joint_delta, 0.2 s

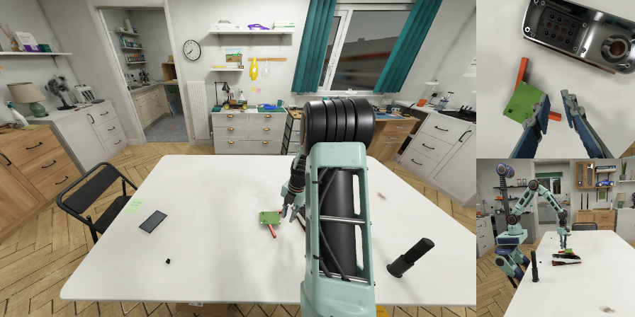R joints 2 34 -12 108 11 39 22, 492 -93 93, 0 0 -100, -67 -74 0, 25. Torso joints 328. Base. Head 1 33. Camera 9 136 725, 84 1 -54, 1 -100 0

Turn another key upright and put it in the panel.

R473470533548476479449500 B500500500 E500500
